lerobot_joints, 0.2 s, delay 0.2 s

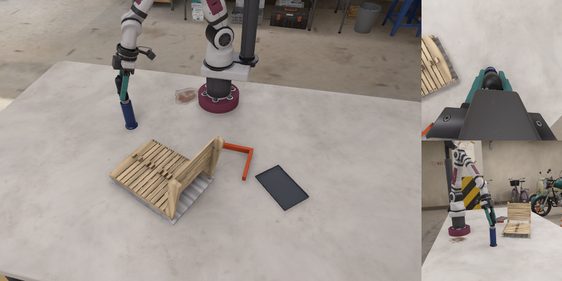R joints 53 13 127 -5 23 -6, 227 -303 152, 20 -27 -94, -80 -60 0, 31. Camera 993 191 765, -69 -16 -70, -22 98 -1
{"j1.pos": 53.4, "j2.pos": 12.7, "j3.pos": 127.4, "j4.pos": -5.4, "j5.pos": 23.2, "j6.pos": -6.2, "grip.pos": 39}

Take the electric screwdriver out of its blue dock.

{"j1.pos": 53.5, "j2.pos": 9.6, "j3.pos": 125.6, "j4.pos": -7.1, "j5.pos": 29.0, "j6.pos": -7.7, "grip.pos": 1}
